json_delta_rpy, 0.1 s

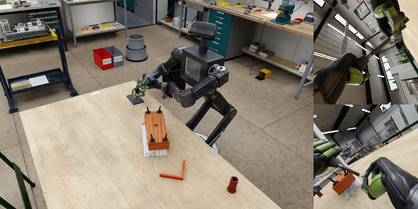R 436 -162 113, 6 98 -17, 97 -2 23, 0, tips 18 39 106, 19 52 107, 6 45 63, -10 43 56, -22 42 51. L 465 -104 240, 99 8 7, -5 96 -29, 0, tips 16 -43 124, 17 -53 123, 6 -42 80, -10 -38 76, -22 -36 74. Base. Camera 1193 1204 1103, -45 -69 -56, -84 54 2

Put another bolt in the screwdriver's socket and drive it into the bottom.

{"right": {"position": {"x": 0.2, "y": 0.1, "z": 1.1}}}
